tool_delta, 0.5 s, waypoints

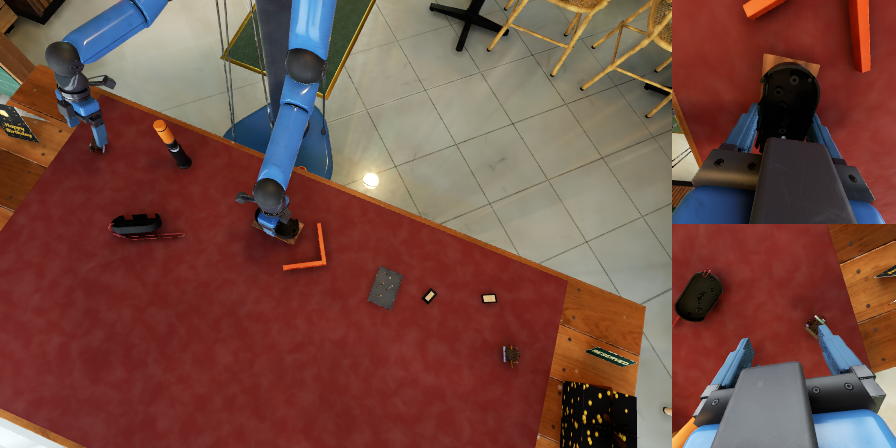R -629 976 571, -21 93 -31, -83 0 56, 94. L -100 1084 354, 0 100 0, -43 0 -90, 66. Base. Camera 1154, 7 95 31, 100 -7 0

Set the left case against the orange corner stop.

L502501524500500493490
